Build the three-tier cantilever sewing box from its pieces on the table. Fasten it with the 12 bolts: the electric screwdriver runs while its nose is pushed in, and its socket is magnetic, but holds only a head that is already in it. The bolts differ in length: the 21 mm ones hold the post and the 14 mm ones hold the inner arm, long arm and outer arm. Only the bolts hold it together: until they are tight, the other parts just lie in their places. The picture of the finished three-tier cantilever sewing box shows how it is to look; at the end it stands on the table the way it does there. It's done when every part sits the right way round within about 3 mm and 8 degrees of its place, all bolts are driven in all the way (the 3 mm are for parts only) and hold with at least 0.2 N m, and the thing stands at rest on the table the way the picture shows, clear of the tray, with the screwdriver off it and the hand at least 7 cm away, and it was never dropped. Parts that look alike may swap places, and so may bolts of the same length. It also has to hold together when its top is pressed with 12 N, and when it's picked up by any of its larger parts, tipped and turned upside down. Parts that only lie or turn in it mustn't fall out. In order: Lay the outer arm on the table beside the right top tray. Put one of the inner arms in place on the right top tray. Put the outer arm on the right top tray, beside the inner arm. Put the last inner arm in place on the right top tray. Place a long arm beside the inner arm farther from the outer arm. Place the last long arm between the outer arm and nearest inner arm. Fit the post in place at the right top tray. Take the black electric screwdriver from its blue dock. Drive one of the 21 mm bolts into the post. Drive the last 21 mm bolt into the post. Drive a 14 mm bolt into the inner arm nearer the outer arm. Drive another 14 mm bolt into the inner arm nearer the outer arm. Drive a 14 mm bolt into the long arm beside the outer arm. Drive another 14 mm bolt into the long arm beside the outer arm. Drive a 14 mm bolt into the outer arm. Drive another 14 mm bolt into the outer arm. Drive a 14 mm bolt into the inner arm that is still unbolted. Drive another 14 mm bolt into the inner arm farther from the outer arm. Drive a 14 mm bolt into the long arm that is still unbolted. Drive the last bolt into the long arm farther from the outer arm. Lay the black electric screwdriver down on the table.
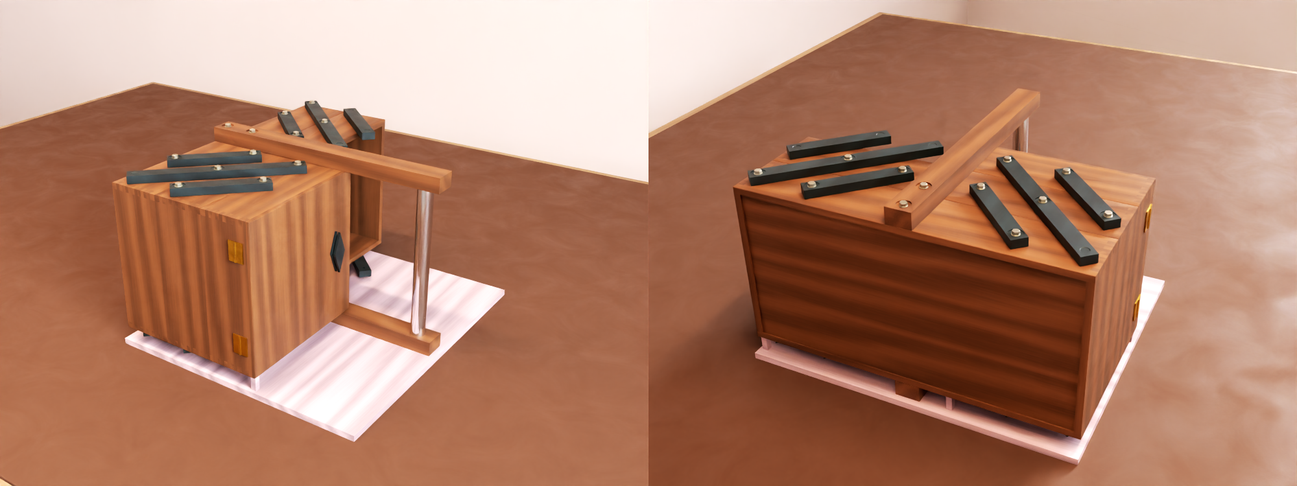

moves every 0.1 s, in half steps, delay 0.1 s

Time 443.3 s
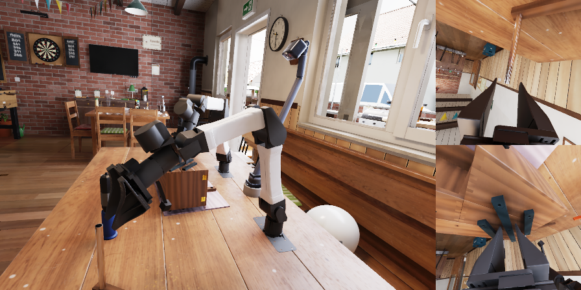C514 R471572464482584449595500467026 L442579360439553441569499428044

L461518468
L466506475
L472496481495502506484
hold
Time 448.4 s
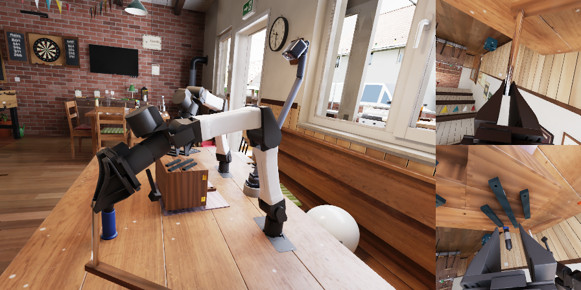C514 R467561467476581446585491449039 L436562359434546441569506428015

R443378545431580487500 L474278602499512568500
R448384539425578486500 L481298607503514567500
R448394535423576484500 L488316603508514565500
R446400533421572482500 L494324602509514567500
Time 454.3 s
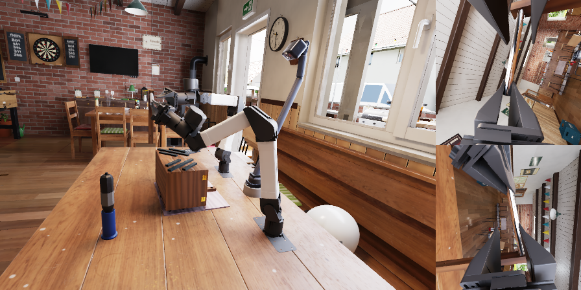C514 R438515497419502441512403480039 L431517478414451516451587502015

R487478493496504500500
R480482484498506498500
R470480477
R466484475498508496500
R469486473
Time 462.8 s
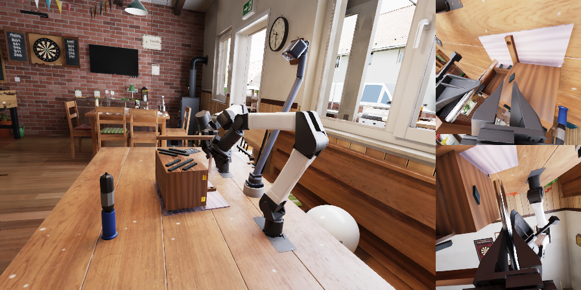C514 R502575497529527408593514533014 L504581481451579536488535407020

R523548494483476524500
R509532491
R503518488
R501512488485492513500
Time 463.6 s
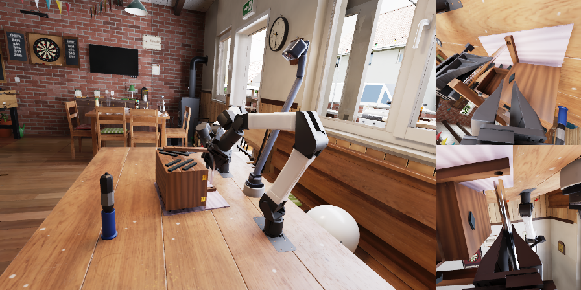C514 R505587497534527410590520540014 L504581481451579536488535407020

hold
hold
hold
hold
hold
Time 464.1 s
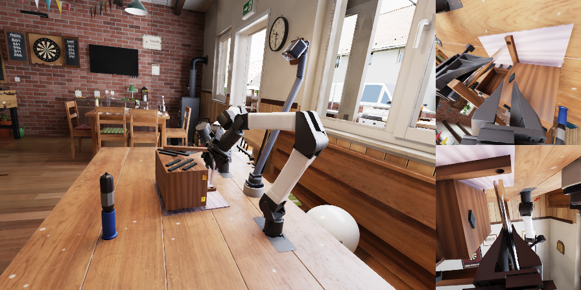C514 R505586497534526410589521540014 L504581481451579536488535407020

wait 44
R503490494491494509500
hold
hold
R503490492
R501492490
R501494488489496509500
R503496488487494509500
R503498486
R505500488487494511500
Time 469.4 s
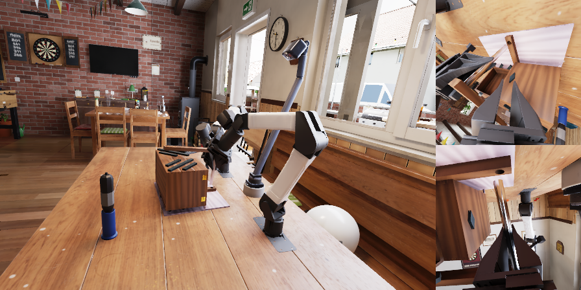C514 R505587497535526410589522540014 L504581481451579536488535407020

R505498488487494509500
hold
R501492490
hold
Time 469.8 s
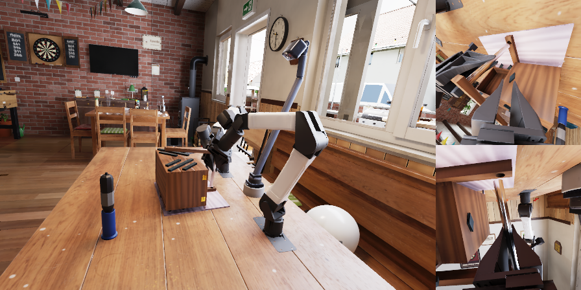C514 R505588496535525410588523541014 L504581481451579536488535407020

hold
hold
hold
hold
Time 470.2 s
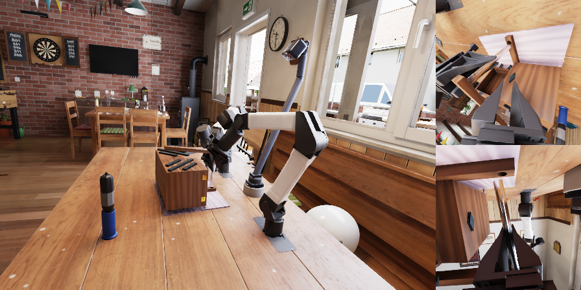C514 R505588496535524409588524540014 L504581481451579536488535407020

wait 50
R505492494494496503500
hold
R505492494494496501500
hold
R507494495496496500500
R507496495
R505500494498496500500
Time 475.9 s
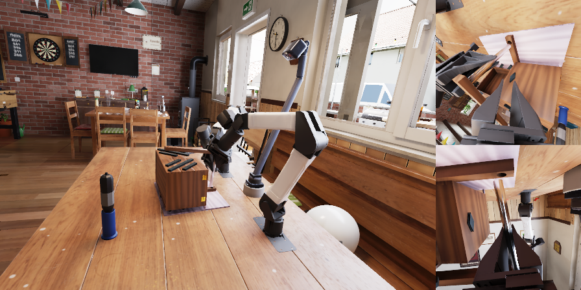C514 R505588496535524410588523540014 L504581482450579536488535407020

R505504494498496500500
R506508497500496498500
R506512497502498496500
R508514499504498496500
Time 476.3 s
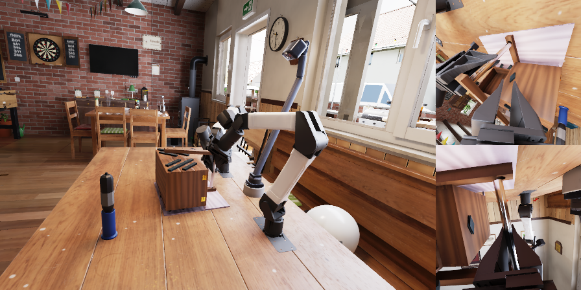C514 R505590496535525410589521541014 L504581482450579536488535407020

R508514501504498496500
R514514503505498494500
R520514506505496492500
R529516509507494489500
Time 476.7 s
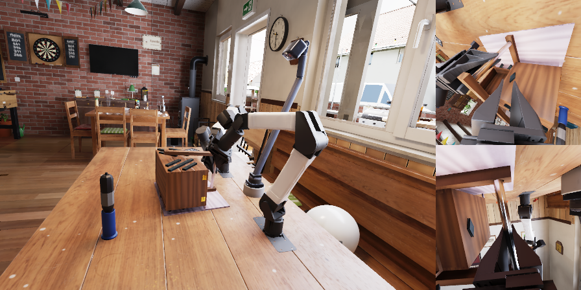C514 R506590496536526410589519542014 L504581482450579536488535407020

R535520514510492485500
R536522520510490485500
R538526524510488483500
R540526526510486483500
R540526526512486483500
R538526524512488481500
R538524518512490481500
R535510512510490483500
R532498505506488484500
R529498509505488486500
R527504515507490487500
R526520521511490487500
R525534527514494485500
R522536522516496485500
R520536518513500487500
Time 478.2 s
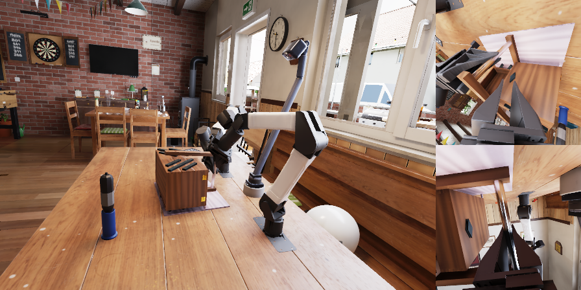C514 R506590496537526411589519542014 L504581482450579536488535407020

R520534516
hold
hold
hold
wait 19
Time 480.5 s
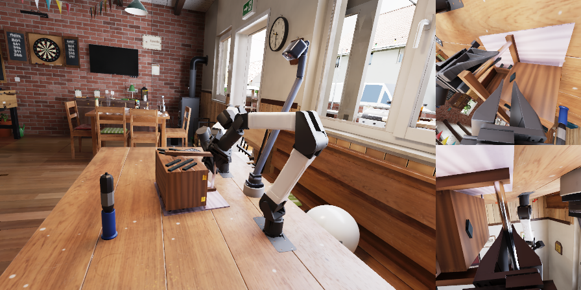C514 R507591496537526411589519542014 L504581482450579536488535407020

hold
hold
hold
hold
hold
hold
hold
hold
hold
hold
hold
hold
hold
hold
hold
hold
hold
hold
hold
hold
hold
hold
R522528516514498485500
R534524518512492483500
R547520517510486479500
R549520517
R548520519510484479500
R550522523
R549522529510482479500
hold
R546520525
R537510516508486483500
R530500505507490487500
R526502505507494487500
R523506506
R524520517511494487500
R526528523
R517516514509496491500
R510504503505498492500
R508502501505498494500
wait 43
R508502501503500492500
R504506504
R499510506501502490500
R497510506501504488500
R500512504501504486500
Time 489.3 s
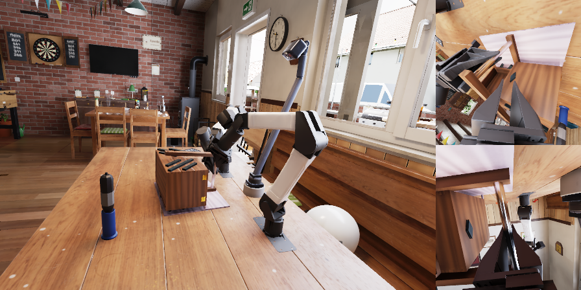C514 R506591496535526410589519541014 L504580482450579536488535407020

R500512504501504486500
R500512504501504486500
R499512506501504486500
R500508504499502488500
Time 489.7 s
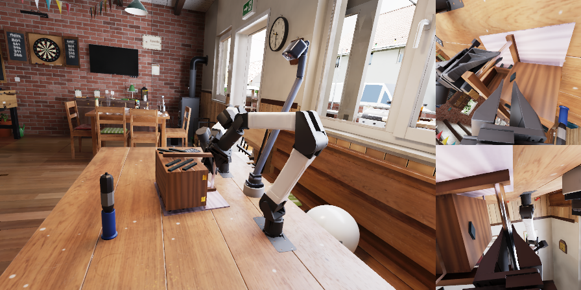C514 R505592496534525409591515538014 L504580482450579536488535407020

R494494497497500492500
R491484491495500493500
R493486493497500494500
R493488493499500494500
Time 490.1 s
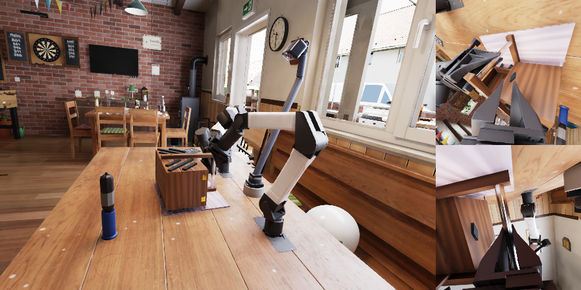C514 R504592496533524409592512537014 L504580482450579536488535407020

R495490493
R495486493498498498500
R495478491494498501500
R493470489489496505500
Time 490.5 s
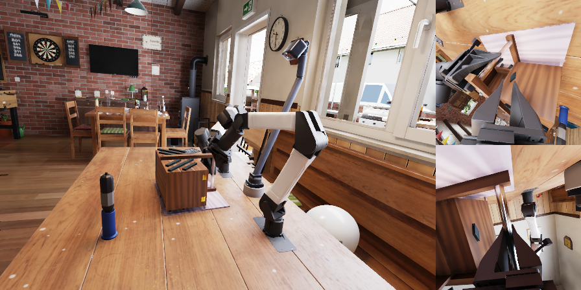C514 R503592496534524409592511537014 L504580482450579536488535407020

R493468487
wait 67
R495470489489496505526 L493490505504498500500
L482470520518492498500
L463448530534484497500
R493472489 L438424538549476495500
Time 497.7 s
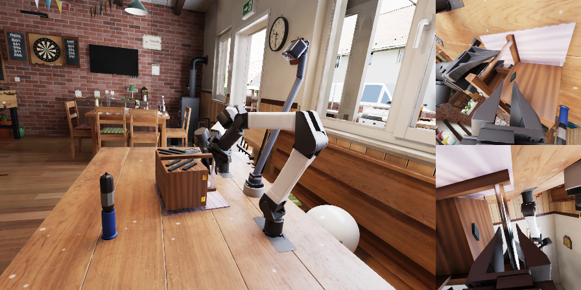C514 R504592496534523409592511537040 L504580482450579536489536407020

L408404537561466496500
L388398535565462494500
R494476497494498503500 L375406526567462491500
R497482514498496504500 L370420517568464487500
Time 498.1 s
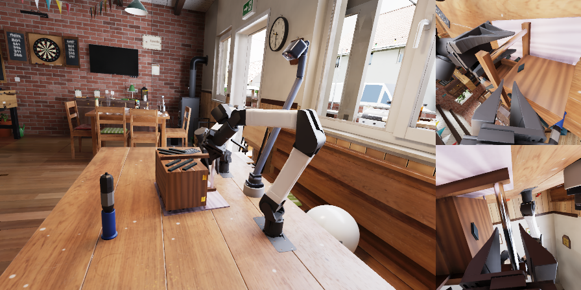C514 R504591496534523409592511538040 L492571484446572544505555416020

R495482528500494504500 L367436507566466481500
R492482539499494506500 L365448501566466479500
R492480543 L368456495567470477500
R494482544 L368464491567472477500
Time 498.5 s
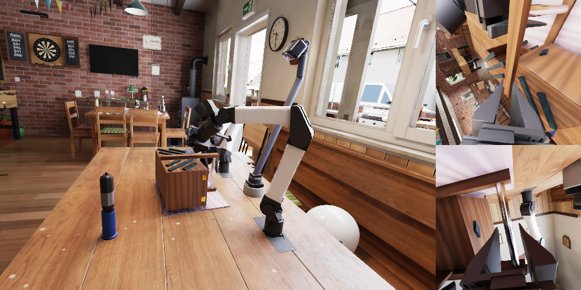C514 R502590499533523409592513537040 L474565482442565550525572435020

R496484542500494502500 L371468483569474475500
R494486542502496498500 L372470475569474475500
R486490541513508489500 L373468465571478477500
R472496541533524473500 L374462457570480479500
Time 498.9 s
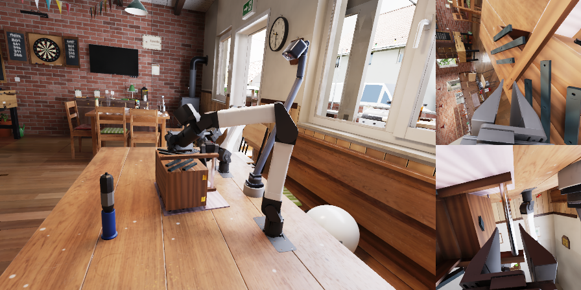C514 R499589504532524409592513536040 L456565477442559557544581461020

R460490536550538459503 L376454449570484485500
R449478525563552452500 L379444442569488489500
R440464514569562451496 L389440441563492494500
R435448504569568455500 L403442442556496500500
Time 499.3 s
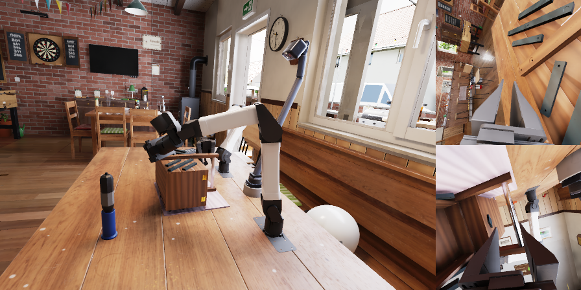C514 R494586507524535410597496525043 L439564468440548565555583489020

R434432497564572460500 L422450452546498503500
R434422493556572467500 L441458464536502506500
R435420491549574473500 L456468474528502505500
R435424491545574476500 L464476480
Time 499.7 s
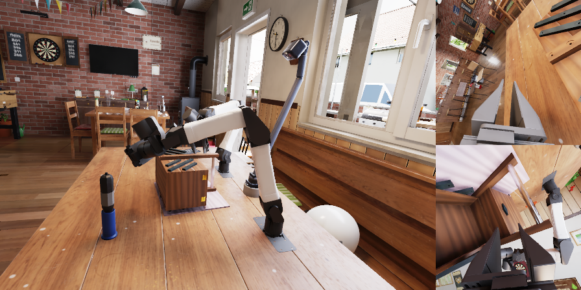C514 R484574504507553416598481495038 L428559460438536570556583508020

R433430485542576478500 L471480485514502505500
R432436479540578480500 L479486488
R428450473542580484500
R427466471542584486500
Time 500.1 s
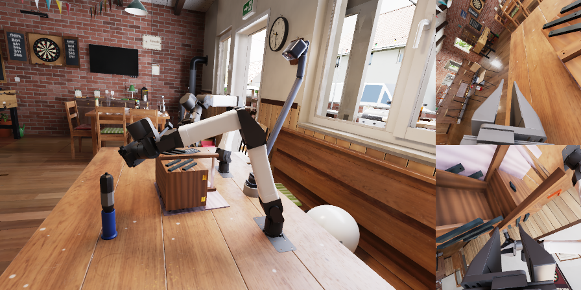C514 R474561499487565425591477465038 L425558458438531572555583512020

R423488466543586488500
R421508462545588492500
R420528456544588498500
R421542450542586504500
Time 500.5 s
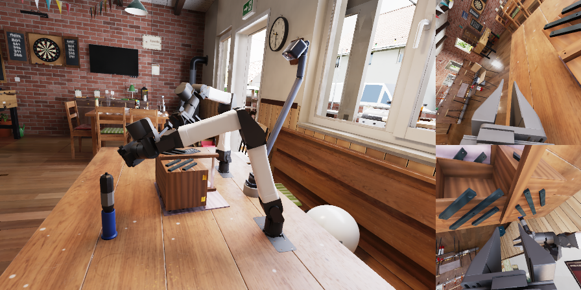C514 R463556490468576443573482435038 L425557458438531572555583512020

R427552444535578512500
R436560441525564515500
R454552455515548516500
R478536480505530513500
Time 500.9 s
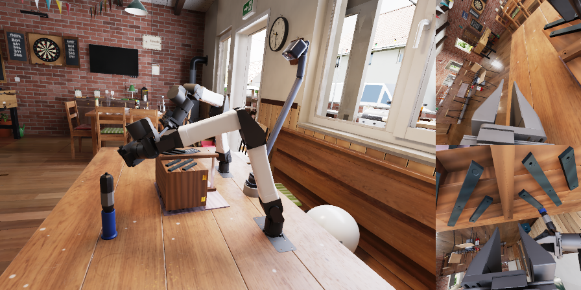C514 R453563479451580466551495414038 L425557458438531572555583512020

R492520497499516508500
R498512504
R499514506495506506500
R500504504493504505500
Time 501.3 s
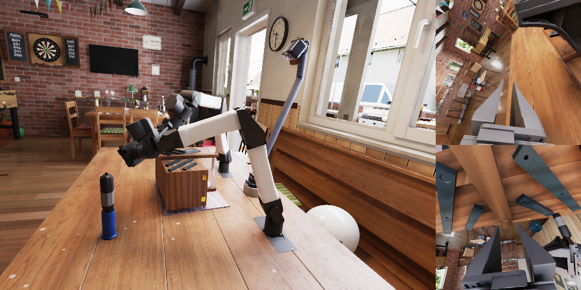C514 R452570478448581474544500410038 L425557458438531572555583512020

R498492500
R496484498
hold
hold
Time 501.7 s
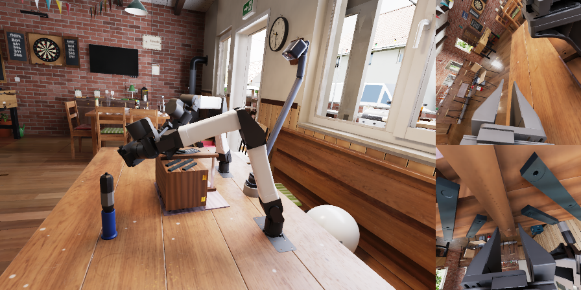C514 R452572479448581474544500410038 L425557458438531572555583512020

hold
hold
hold
hold
hold
hold
hold
hold
hold
hold
L490496497
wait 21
R498486502496502502500
R498494502496500498500
R496500504497500494500
R496500504495500493500
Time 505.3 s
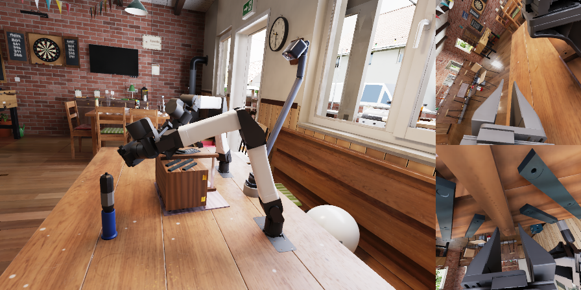C514 R452572478447581474544500410038 L425557458438531572555583512020

hold
hold
R496498502
hold
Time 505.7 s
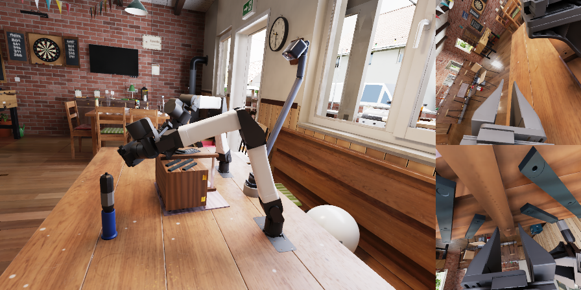C514 R451572479449582473544498410038 L425557458438531572555583512020

R498498500498500498500
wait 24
R496498504
R493498505500502500500
R491498507
R491496507
hold
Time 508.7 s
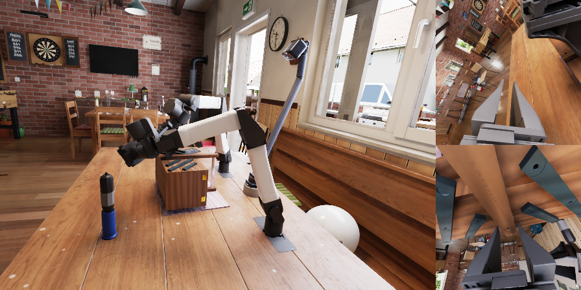C514 R451572479449582473543497410038 L425557458438530572554583512020

hold
hold
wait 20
R496498504500502500503
hold
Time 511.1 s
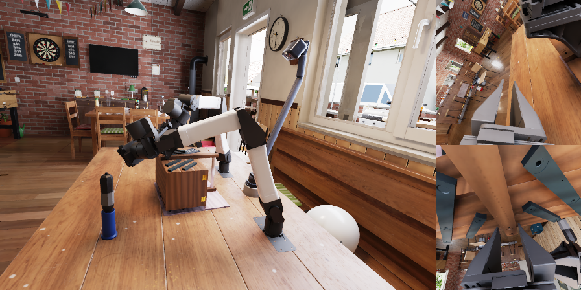C514 R451572479449582473543497410038 L425557458437530572554583512020

R496498504500502500491
hold
hold
hold
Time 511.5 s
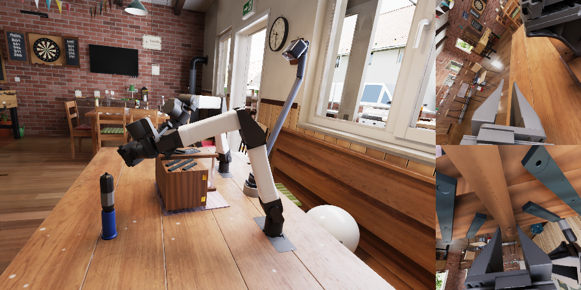C514 R451572479449582473543497410032 L425557458437530572554583512020

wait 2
R496498504500502500503
hold
R496498504500502500495
hold
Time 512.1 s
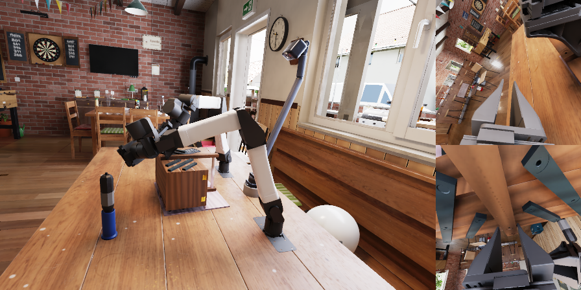C514 R451572479449582473543497410030 L425557458437530572554583512020

hold
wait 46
R498498504500500500508 L493498491495500510540
L496500476479496526540
L498502456461492544538
